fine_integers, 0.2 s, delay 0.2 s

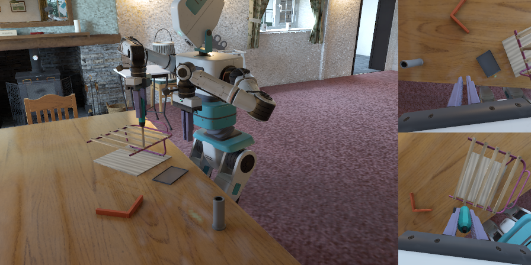R 432 30 1035, 1 0 -100, -87 -50 -1, 28. L 371 290 989, 0 0 -100, 0 -100 0, 12. Base. Camera 1086 1335 1477, -56 -76 -35, -80 60 -2
43220,3013,103528,-27152,15700,-93,2807,37088,29018,98893,-31412,-66,-23,1156,0,0,0

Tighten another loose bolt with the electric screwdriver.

43302,3010,102942,-27176,15720,7,0,37109,29027,98877,-31412,-67,-12,1156,-16,11,3
